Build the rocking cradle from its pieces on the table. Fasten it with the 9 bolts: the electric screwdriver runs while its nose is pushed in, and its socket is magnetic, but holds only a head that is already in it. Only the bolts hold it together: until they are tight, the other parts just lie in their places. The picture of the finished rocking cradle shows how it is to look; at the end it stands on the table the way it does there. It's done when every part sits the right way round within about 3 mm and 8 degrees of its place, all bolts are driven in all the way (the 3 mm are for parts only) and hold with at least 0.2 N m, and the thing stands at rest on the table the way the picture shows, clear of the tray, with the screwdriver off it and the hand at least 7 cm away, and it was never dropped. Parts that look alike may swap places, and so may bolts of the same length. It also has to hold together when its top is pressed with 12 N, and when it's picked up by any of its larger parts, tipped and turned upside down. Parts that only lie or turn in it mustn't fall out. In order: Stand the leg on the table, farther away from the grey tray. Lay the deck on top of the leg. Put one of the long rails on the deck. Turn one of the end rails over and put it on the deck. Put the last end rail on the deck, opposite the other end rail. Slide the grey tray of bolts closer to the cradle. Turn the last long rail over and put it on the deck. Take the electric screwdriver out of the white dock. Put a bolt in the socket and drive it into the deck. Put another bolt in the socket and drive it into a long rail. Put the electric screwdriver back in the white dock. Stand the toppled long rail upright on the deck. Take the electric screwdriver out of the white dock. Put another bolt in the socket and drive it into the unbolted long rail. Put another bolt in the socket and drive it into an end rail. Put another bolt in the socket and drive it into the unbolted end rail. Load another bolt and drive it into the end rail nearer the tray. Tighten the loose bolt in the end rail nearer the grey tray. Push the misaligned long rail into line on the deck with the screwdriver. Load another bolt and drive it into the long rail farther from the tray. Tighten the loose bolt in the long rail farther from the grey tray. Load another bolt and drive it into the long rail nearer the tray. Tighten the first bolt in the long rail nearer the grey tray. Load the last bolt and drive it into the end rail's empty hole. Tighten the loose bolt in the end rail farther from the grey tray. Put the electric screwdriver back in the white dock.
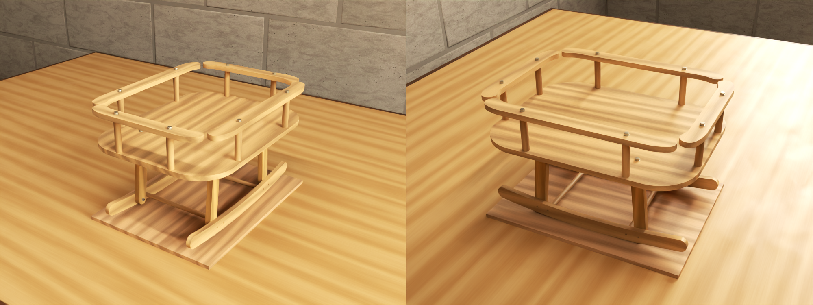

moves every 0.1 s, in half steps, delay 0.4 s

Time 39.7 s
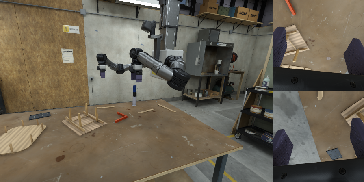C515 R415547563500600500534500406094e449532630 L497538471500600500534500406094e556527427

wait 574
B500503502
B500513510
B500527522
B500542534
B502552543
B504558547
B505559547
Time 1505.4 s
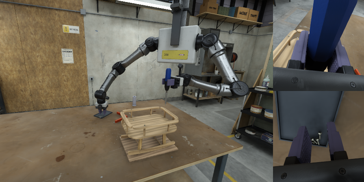C515 R425621514503598517599500485028e455525561 L541534443415501447447500585032e659545449

R503490497496508498496 L502496511
R507476496489520497508 L503490527
R517462498482534492500 L484488545
R527454494477546486500 L457488556500502500500
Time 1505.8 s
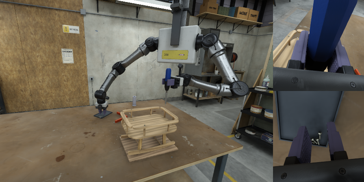C515 R425621514503598517599500485028e455525561 L541534443415501447447500585032e659545449

R536452489477552481500 L434484555
R542456483476554476500e494474552 L424480548500502500500
R549462479476556474497 L423482544
R552466480479556471500 L425486545500502500500
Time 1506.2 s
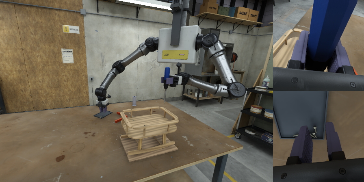C515 R428615513509599507594494468024e453522567 L539532450415501448448500585032e657548452

R556466481482554468500 L422488548500504500500
R557464480483552464500 L419490545
R556464478485550463500 L418494540
R556466475485550460500 L416498536500502500500
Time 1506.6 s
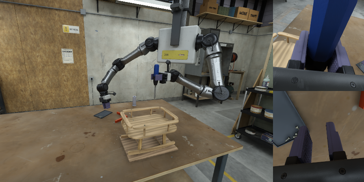C515 R437606509523596483571471436026e452517578 L523529461414501449449501586032e638555458

R559466476486548456500 L421508535
R562464476489544453500 L424516535500504500500
R562466476491542451503 L441526530
R562470476491540449500 L464532520
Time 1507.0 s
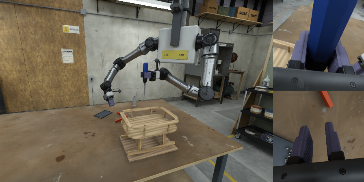C515 R448599505535586463538451422023e454515587 L508528469413501450450501587032e618558464

R562472476492536447500 L486524508
R562470478492532444500
R559468476494530443497
R559470476494528443500 L501500499
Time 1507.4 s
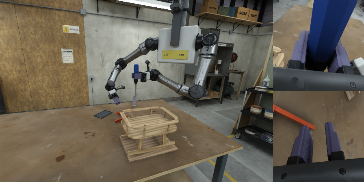C515 R462591499546566440485439422023e457516593 L491532477413501451451501587032e604557471

R559472473494524440500
R561472471494520437496
R557472464495516439500e560558494
R553472460495512442500e574568489
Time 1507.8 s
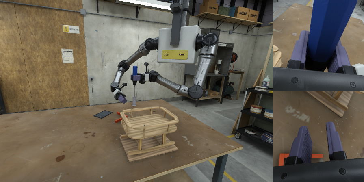C515 R475584494552542426444451433026e463522597 L490534477412501452452501588032e603557472

R543478464495508450500e571562486
R531484472497504462500
R515490484499502479500
hold
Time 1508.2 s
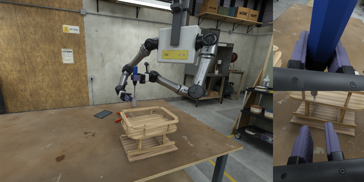C515 R488578487554515417419481444022e474533597 L490534477412501452452501588032e604557472

hold
R500500500
hold
hold
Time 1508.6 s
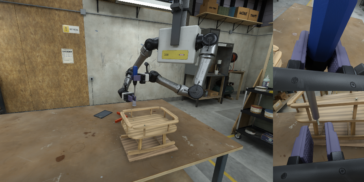C515 R493575482553501415415500447022e484542594 L490534477412501452452501588032e604557472

hold
hold
hold
hold
hold
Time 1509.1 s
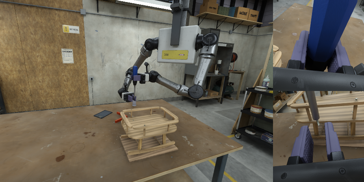C515 R493575482553501415415500447022e484542594 L490534477412501452452501588032e604557472

hold
hold
hold
hold
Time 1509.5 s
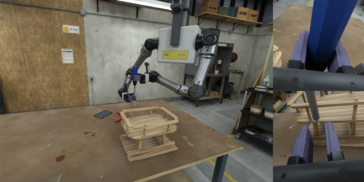C515 R493575482553501415415500447022e484542594 L490534477412501452452501588032e604557472

hold
hold
hold
hold
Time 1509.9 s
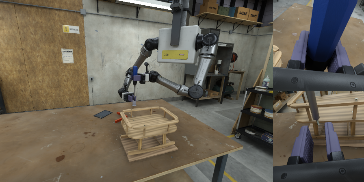C515 R493575482553501415415500447022e484542594 L490534477412501452452501588032e604557472

hold
hold
hold
hold
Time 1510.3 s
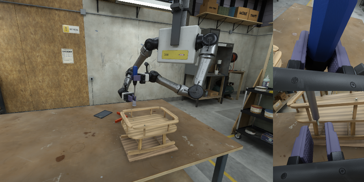C515 R493575482553501415415500447022e484542594 L490534477412501452452501588032e604557472

hold
hold
hold
hold
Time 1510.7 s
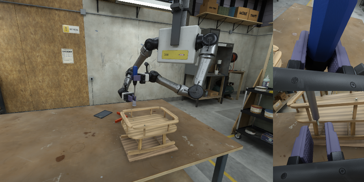C515 R493575482553501415415500447022e484542594 L490534477412501452452501588032e604557472

hold
hold
hold
hold
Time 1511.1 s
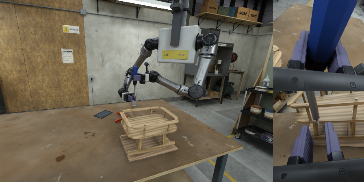C515 R493575482553501415415500447022e484542594 L490534477412501452452501588032e604557472

hold
hold
hold
hold
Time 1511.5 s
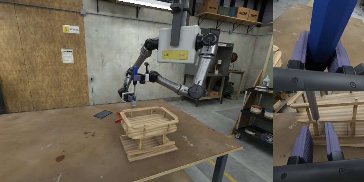C515 R493575482553501415415500447022e484542594 L490534477412501452452501588032e604557472

hold
hold
hold
hold
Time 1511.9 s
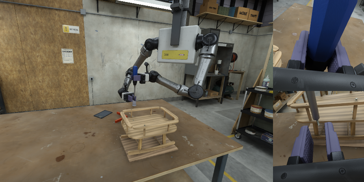C515 R493575482553501415415500447022e484542594 L490534477412501452452501588032e604557472

hold
hold
hold
hold
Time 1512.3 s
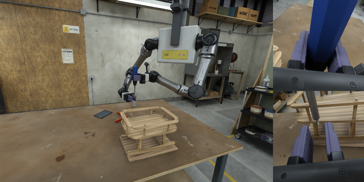C515 R493575482553501415415500447022e484542594 L490534477412501452452501588032e604557472

hold
hold
hold
hold
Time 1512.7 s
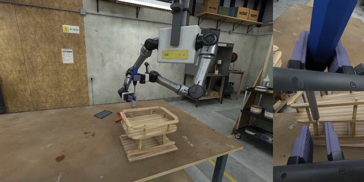C515 R493575482553501415415500447022e484542594 L490534477412501452452501588032e604557472

hold
hold
hold
hold
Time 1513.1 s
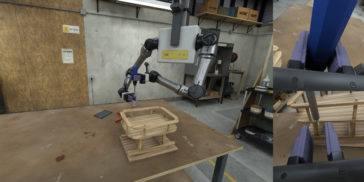C515 R493575482553501415415500447022e484542594 L490534477412501452452501588032e604557472

hold
hold
hold
hold
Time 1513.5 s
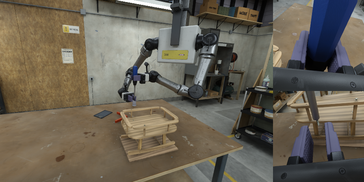C515 R493575482553501415415500447022e484542594 L490534477412501452452501588032e604557472

hold
hold
hold
hold
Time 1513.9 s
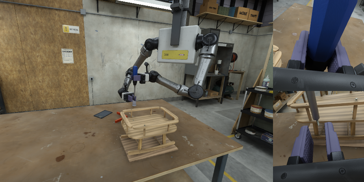C515 R493575482553501415415500447022e484542594 L490534477412501452452501588032e604557472

hold
hold
R500500500500500500490
R502498493
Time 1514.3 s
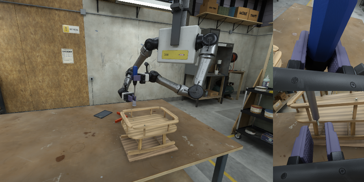C515 R493575482553501415415500447022e484542594 L490534477412501452452501588032e604557472

R506498486
R509496481
R509498481
R505498487
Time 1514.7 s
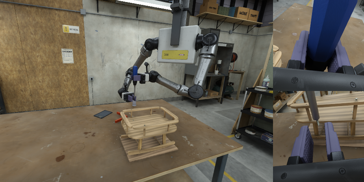C515 R493576482553501415415500447022e484542594 L490534477412501452452501588032e604557472

hold
hold
R500500500500500500488
hold
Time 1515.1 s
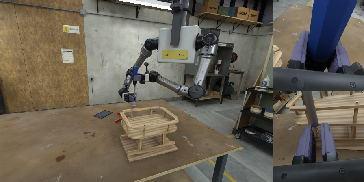C515 R495575478553501415415500447012e484543592 L490534477412501452452501588032e604557472

hold
hold
hold
hold
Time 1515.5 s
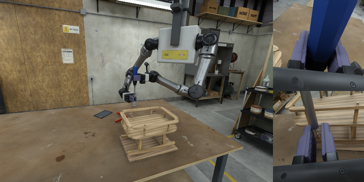C515 R495575478553501415415500447012e484543591 L490534477412501452452501588032e604557472

hold
hold
hold
R500500500500500500500 L500500500500500500500
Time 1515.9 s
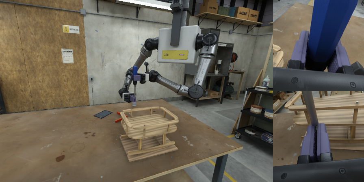C515 R495575478553502415415499447002e484543592 L490534477413502451451503587031e604557472

hold
hold
hold
hold
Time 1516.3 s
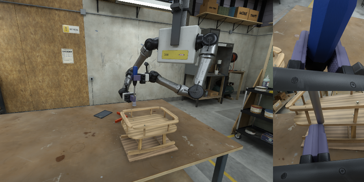C515 R495575479553501415415499447000e484543592 L490534477413500451451504587031e604557471

hold
hold
hold
hold
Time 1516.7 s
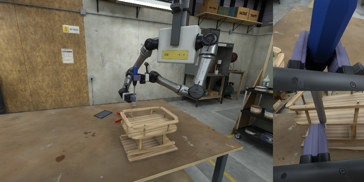C515 R495575479553501415415499447000e484543592 L490534477413500452452504587032e604557471

hold
hold
hold
hold
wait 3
